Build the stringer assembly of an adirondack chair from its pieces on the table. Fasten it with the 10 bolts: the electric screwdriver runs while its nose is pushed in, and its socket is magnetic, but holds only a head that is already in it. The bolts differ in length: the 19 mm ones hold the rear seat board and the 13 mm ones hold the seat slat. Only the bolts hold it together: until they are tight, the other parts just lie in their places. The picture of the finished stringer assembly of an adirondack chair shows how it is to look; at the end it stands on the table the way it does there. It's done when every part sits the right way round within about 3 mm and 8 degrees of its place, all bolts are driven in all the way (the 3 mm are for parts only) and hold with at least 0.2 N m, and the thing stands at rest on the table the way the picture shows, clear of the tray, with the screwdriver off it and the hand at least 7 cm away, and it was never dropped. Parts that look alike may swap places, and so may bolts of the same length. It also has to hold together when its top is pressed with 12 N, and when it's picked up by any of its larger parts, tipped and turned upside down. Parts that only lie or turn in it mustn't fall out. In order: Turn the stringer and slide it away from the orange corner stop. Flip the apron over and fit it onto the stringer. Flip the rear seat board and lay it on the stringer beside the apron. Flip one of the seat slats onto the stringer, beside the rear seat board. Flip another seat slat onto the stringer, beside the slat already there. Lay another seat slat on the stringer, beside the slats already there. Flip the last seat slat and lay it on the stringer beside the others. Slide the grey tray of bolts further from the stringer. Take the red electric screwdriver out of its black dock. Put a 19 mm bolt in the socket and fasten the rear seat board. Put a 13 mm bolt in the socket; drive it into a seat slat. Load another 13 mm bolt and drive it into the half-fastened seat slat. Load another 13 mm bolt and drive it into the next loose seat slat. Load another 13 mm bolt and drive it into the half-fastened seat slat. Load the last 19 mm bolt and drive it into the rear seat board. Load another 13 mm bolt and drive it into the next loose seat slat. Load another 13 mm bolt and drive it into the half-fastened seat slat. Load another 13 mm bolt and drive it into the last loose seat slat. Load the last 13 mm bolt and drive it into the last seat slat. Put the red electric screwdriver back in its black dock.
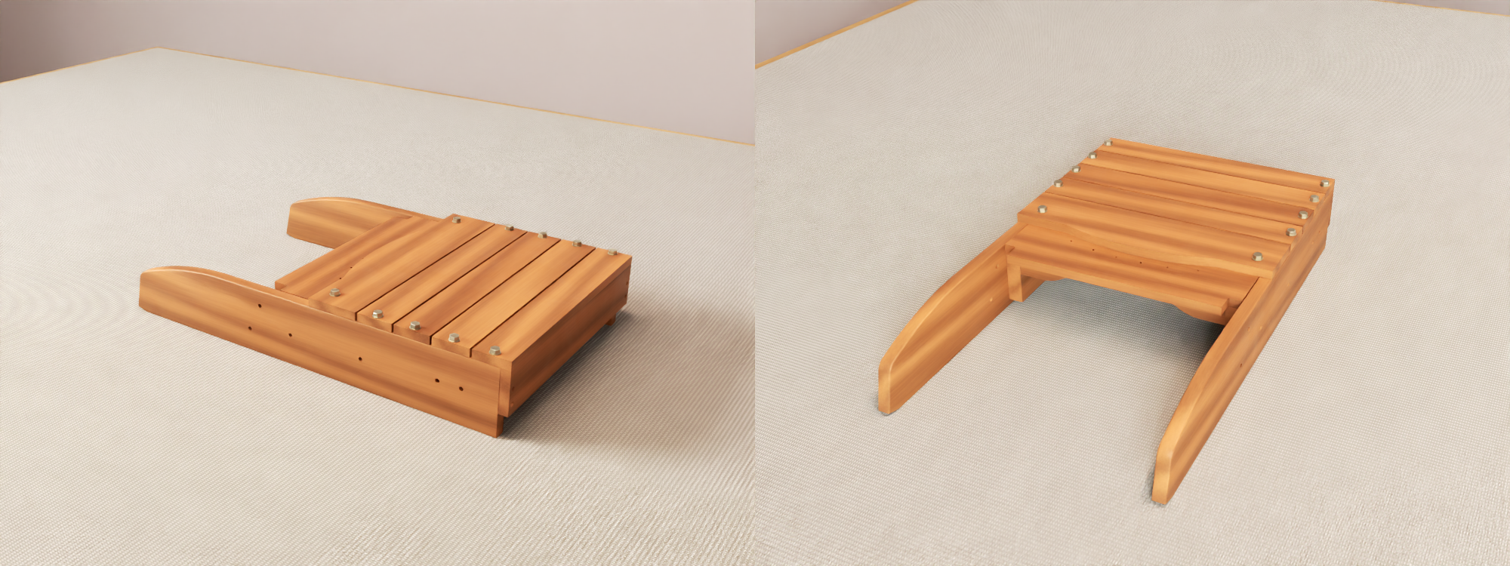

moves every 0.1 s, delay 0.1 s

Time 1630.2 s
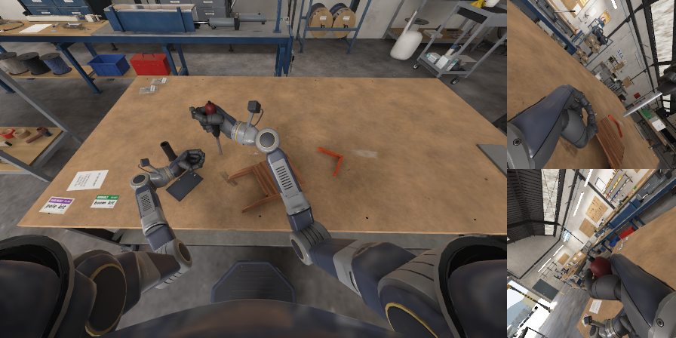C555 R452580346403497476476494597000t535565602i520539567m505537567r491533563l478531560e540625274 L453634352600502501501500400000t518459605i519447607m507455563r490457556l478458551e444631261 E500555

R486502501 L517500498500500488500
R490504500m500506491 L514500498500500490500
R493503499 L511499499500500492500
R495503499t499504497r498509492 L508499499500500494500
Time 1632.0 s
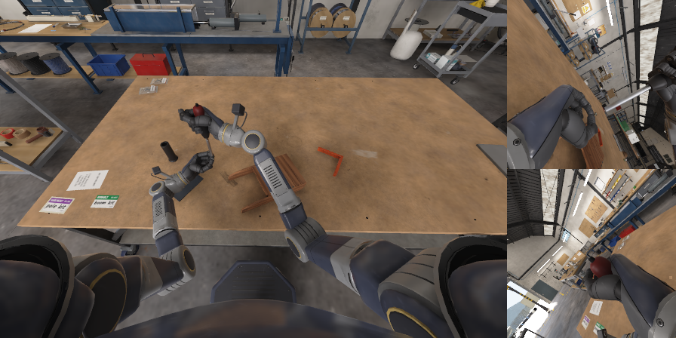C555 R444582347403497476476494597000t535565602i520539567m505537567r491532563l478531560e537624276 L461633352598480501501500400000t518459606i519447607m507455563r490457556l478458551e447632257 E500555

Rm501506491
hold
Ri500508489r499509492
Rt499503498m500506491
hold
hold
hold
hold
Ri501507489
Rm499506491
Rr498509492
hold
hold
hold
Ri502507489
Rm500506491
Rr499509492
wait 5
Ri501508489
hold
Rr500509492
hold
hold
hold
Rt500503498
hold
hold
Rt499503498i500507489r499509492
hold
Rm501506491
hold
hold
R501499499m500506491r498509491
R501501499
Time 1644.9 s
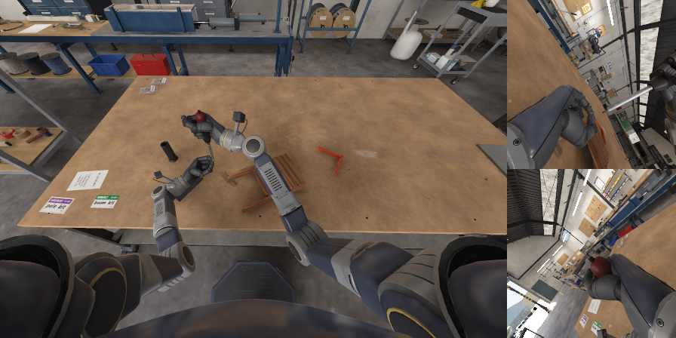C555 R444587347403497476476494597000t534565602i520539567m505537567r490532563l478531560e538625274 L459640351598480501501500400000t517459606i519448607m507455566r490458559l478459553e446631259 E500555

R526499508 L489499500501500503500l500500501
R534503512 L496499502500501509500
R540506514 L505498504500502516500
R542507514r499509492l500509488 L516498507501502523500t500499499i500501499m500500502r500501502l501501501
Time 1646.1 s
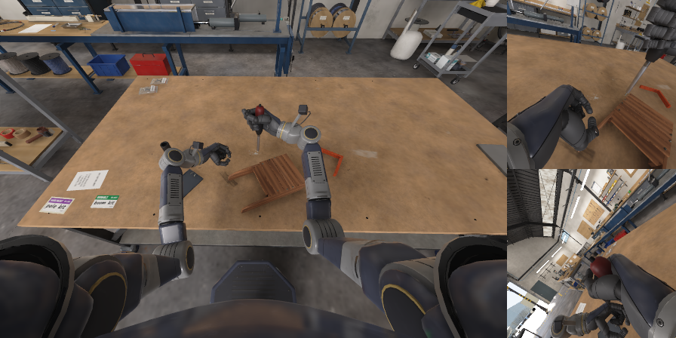C555 R491595365403497476476494597000t535565602i521539567m505537567r491532563l478531560e549624278 L477643360572569495494499400000t517464606i518442607m506457573r490461565l479462559e447630262 E500555

R541507514i501508489r499509492 L548510510500493529500
R540507514 L549511509500492529500
R538507513 L548511509500492528500
R530509510 L544512508500493525500
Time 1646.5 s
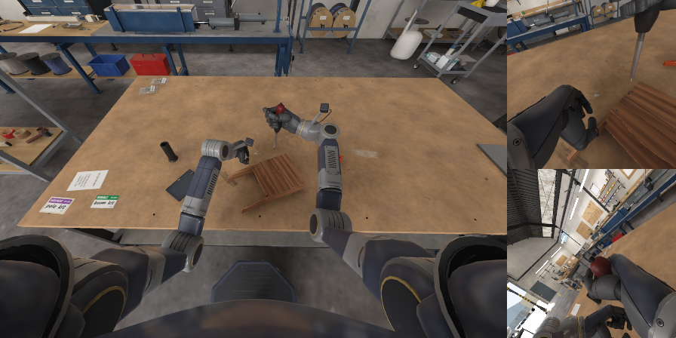C555 R509598373403497476477494597000t535565602i520539567m505537567r491532563l478531560e554621284 L496649365536593499504497400000t517464606i518442607m506457574r490460566l478461559e453627270 E500555

R521512507 L538513507500494522500
R511515504i500507489 L526513505500495517500
R503517501 L515512503500497510500
R499517499 L506513500500498504500
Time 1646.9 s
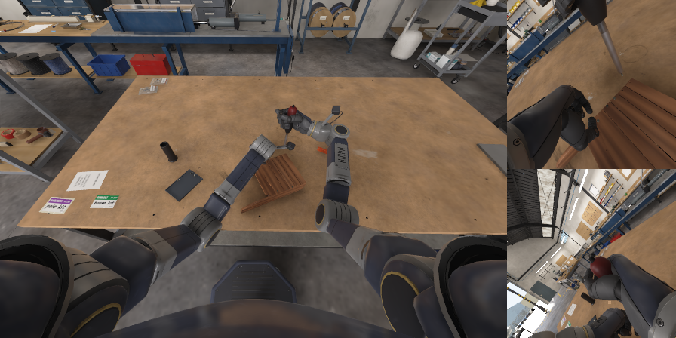C555 R519604377403497476477494597000t535566602i520539567m505537567r491533563l478531560e557618288 L511654369504600500514499401000t517464606i518442607m506457574r490460566l478461559e464619281 E500555

R498515498500500498500t500503498 L501512499
R499511498r498509492 L499508498
R499507499 L499505498
L499502499
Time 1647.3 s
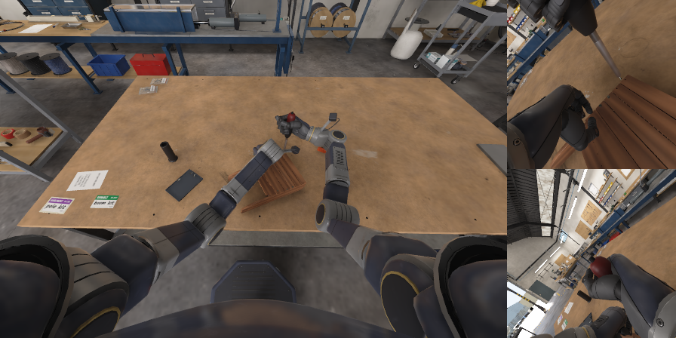C555 R519611377403498476476494597000t535566602i520539567m505537567r491533563l478531560e558618288 L513660369500600500515500401000t517464606i518442607m506457574r490460566l478461559e466618282 E500555

Ri501507489
Rr499509492
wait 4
Rt499503499
Rl499509489
hold
hold
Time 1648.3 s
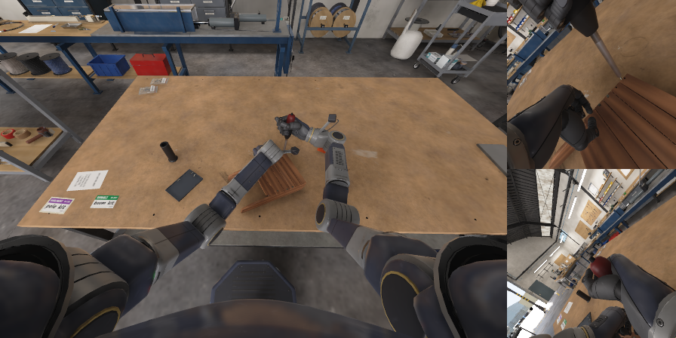C555 R519612377403498476476494597000t535565602i520539567m505537567r490533563l478531560e558618288 L513660369501600500515500401000t517464606i518442607m506457574r490460566l478461559e466618282 E500555

hold
Rr500509492
Rt499503497l500509488
hold
hold
Rr499509492
Ri502507489l500508488
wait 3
Rl501508488
R498499498i501508489
R496500498
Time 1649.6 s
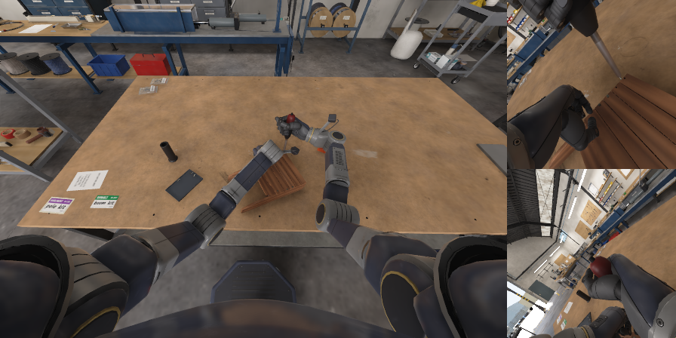C555 R519612377403498476477494597000t535565601i521539567m505537567r491533563l478531560e558618288 L513660369501600500515500401000t517464606i518442607m506457574r490460566l478461559e466618282 E500555

R493501497t498503499
R490503497r498509492
R490504497
R492503497i500507489
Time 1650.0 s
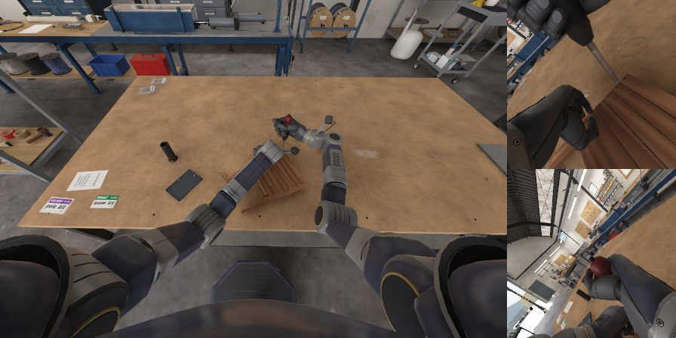C555 R516613376403498476476494597000t534565602i520539567m505537567r491533563l478531560e557618287 L513660369501600500515500401000t517464606i518442607m506457574r490460566l478461559e466618282 E500555

R495502498t499503498l499510488
R498501499
R499500499
hold
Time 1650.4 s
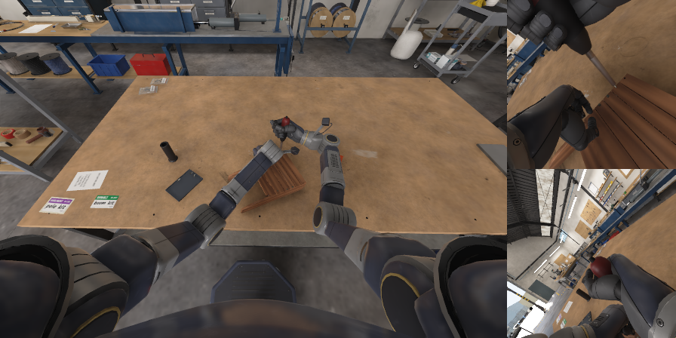C555 R514615376403498476476494597000t534565602i520539567m505537567r490533563l478531560e556619287 L513660369501600500515500401000t517464606i518442607m506457574r490460566l478461559e466618282 E500555

Rr499509492
hold
hold
Ri501507489
Rr500509492
hold
hold
Rl500511487
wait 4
Rt500503497i502507489
Rr499509492
R499500498
R499501498
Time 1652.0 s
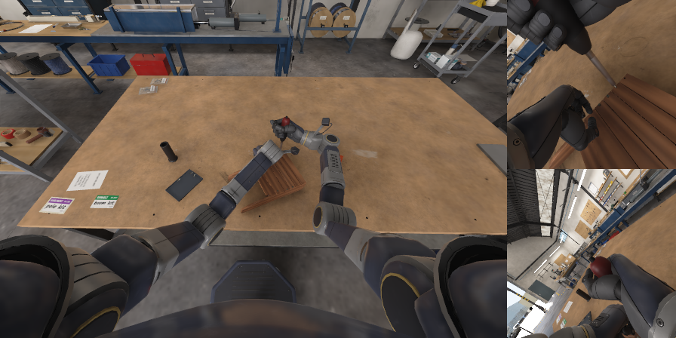C555 R514615376403498476476494597000t535566601i521539567m505537567r491533563l478531560e556619287 L513660369501600500515500401000t517464606i518442607m506457574r490460566l478461559e466618282 E500555

R499501499
R500501499t499503499i501508489r498509491
hold
R499501499
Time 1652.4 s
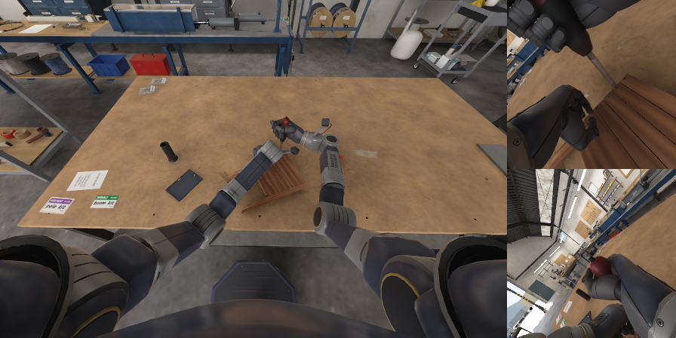C555 R514616376403498476476494597000t535566601i521539567m506537567r491533563l478531560e556619287 L513660369501600500515500401000t517464606i518442607m506457574r490460566l478461559e466618282 E500555

R499501499i500508489l499510488
R499499499500500500500r499509492
hold
R499498498t499503498
